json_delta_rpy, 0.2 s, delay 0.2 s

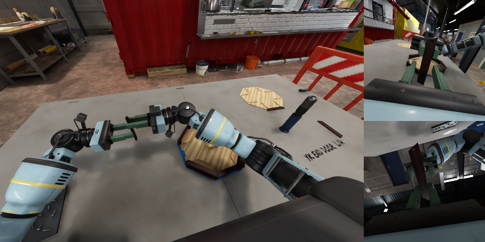R 551 86 198, 0 100 0, -100 0 0, 20. L 551 98 159, 0 -100 0, -100 0 0, 41. Base. Head -14 45. Camera 206 -20 515, 69 -17 -71, -24 -97 0

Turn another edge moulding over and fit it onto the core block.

{"right": {"position": {"x": 3.1, "y": -13.6, "z": 5.3}, "rotation": {"roll": -3.5, "pitch": 4.8, "yaw": -0.9}, "grip": 0.11}, "left": {"position": {"x": 0.1, "y": 13.6, "z": 1.5}, "rotation": {"roll": 0.5, "pitch": -0.1, "yaw": -0.1}, "grip": 0.41}}
